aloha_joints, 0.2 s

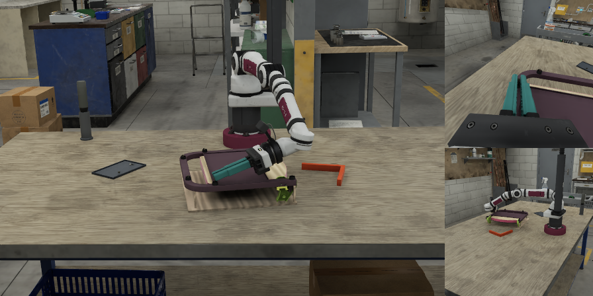R joints -16 83 40 -105 95 -87, 602 -64 95, 29 -91 -30, -95 -31 0, 6. Camera 2108 45 635, -95 -6 -29, -5 100 -3
[-0.287, 1.455, 0.690, -1.827, 1.660, -1.527, 0.08]

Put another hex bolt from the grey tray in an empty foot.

[-0.286, 1.456, 0.692, -1.827, 1.658, -1.523, 0.00]
